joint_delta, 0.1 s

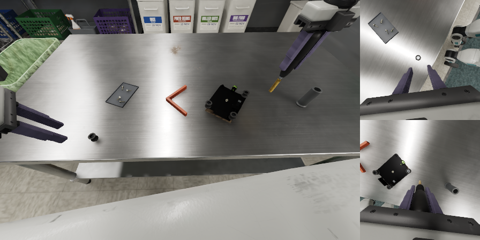R joints 91 63 -69 81 -94 111 17, 482 -450 209, 1 0 -100, -1 -100 0, 34. L joints 51 77 -43 117 -86 89 -27, 402 326 117, 11 -23 -97, -90 -44 0, 50. Torso joints 284. Camera 141 -12 481, 55 -9 -83, -17 -99 0

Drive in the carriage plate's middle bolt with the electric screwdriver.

R508468462544528476418490 L493502496501496490497500 T505
